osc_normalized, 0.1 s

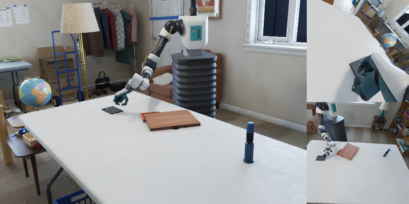R 324 -601 61, -3 -7 -100, -42 -90 8, 4, tips 18 33 106, 18 61 108, 6 44 74, -10 40 66, -21 39 59. Base. Camera 2346 -584 692, -95 10 -29, 12 99 -4

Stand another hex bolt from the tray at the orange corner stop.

[-0.067, -0.064, -0.008, -0.003, 0.007, -0.067, 0.91, 0.000, 0.000, 0.000, 0.000, 0.000, 0.000, 0.000, 0.000, 0.000, 0.000, 0.000, 0.000, 0.000, 0.000, 0.000, 0.000, 0.000, 0.000]
